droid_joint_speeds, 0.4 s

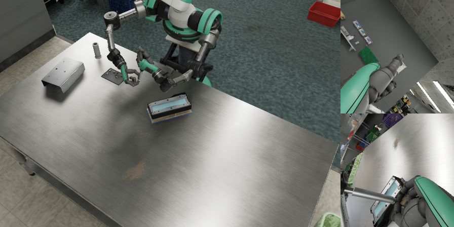R joints 98 36 -85 83 129 -38 55, 614 53 164, -36 91 -20, 85 23 -47, 0, tips 18 41 105, 19 55 106, 7 45 63, -10 43 56, -22 41 51. L joints 74 7 -4 59 127 -85 25, 592 81 391, -71 -61 35, -71 62 -34, 0, tips 66 -95 79, 21 -43 74, 5 -41 73, -11 -38 72, -29 -43 73. Torso joints 134. Base. Camera 1542 853 1349, -53 -35 -77, -54 84 -1

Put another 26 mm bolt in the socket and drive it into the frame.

[-0.04, 0.00, 0.05, 0.00, 0.11, 0.10, -0.31, 1.00, 0.000, 0.000, 0.000, 0.000, 0.000, 0.000, 0.000, 0.000, 0.000, 0.000, 0.000, 0.000, 0.000, 0.000, 0.000, 0.00, 0.00, 0.00, 0.01, 0.00, 0.01, 0.01, 1.00, 0.000, 0.000, 0.000, 0.000, 0.000, 0.000, 0.000, 0.000, 0.000, 0.000, 0.000, 0.000, 0.000, 0.000, 0.000, -0.003, 0.000, 0.000, 0.000]
